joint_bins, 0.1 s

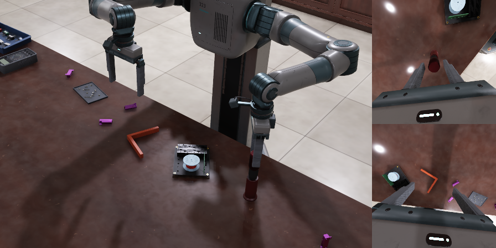R joints 99 7 -79 71 -85 104 -115, 664 21 268, 0 0 -100, 0 -100 0, 128. L joints 112 65 -110 87 -81 90 -32, 599 531 181, 0 0 -100, -80 -60 0, 62. Torso joints 617. Base. Camera 1708 1122 1217, -63 -50 -60, -63 77 2

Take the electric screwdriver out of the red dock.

128 128 128 128 128 128 128 255 125 128 128 129 127 125 129 123 128 128 128 128
